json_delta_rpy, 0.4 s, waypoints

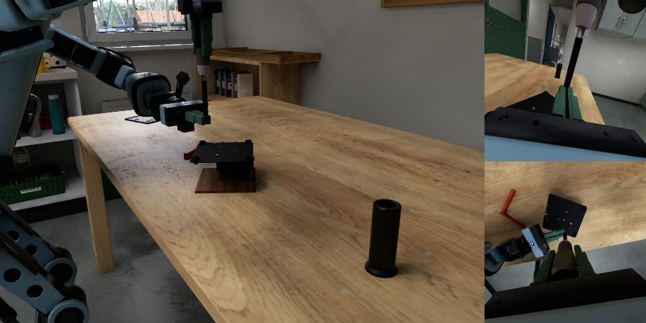R 423 -259 312, 0 0 -100, 0 -100 0, 35. L 422 -248 156, 9 -100 -1, -100 -9 0, 3. Base. Camera 50 -1098 356, 46 83 -31, 87 -49 -2

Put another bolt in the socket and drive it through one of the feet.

{"right": {"position": {"x": -0.3, "y": 0.0, "z": 1.2}, "rotation": {"roll": 0.0, "pitch": 0.1, "yaw": 0.0}, "grip": 0.00}, "left": {"position": {"x": 0.0, "y": 0.0, "z": -1.0}, "grip": 0.16}}
